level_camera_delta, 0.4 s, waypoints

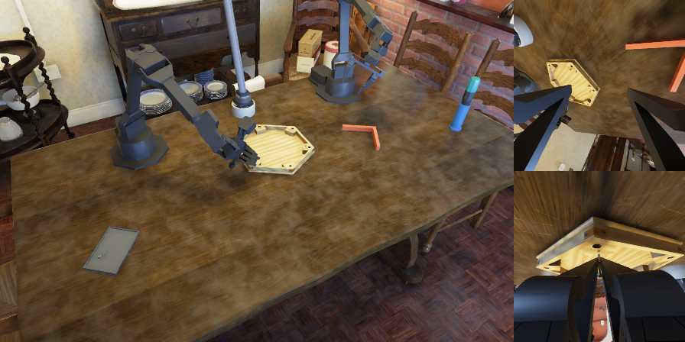R -16 807 996, 48 69 53, -74 0 67, 2. L 352 665 1243, -48 85 -23, 86 39 -34, 66. Camera 1619, 0 66 75, 100 0 0

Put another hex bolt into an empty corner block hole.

R500508500499500499498 L500501500500501500500
